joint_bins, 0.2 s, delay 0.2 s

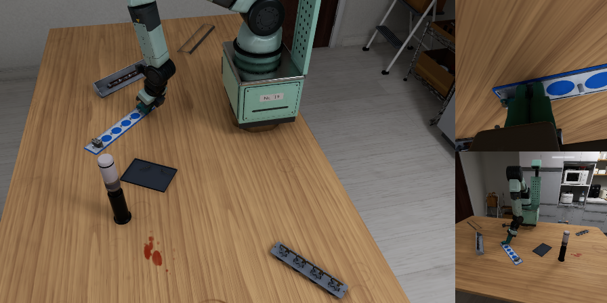R joints -3 57 2 131 -134 33 7, 386 -85 26, 29 -35 -89, 75 66 -1, 6. Camera 345 1025 859, -17 -70 -70, -98 22 2

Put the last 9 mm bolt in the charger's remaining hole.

128 128 128 128 128 128 128 0
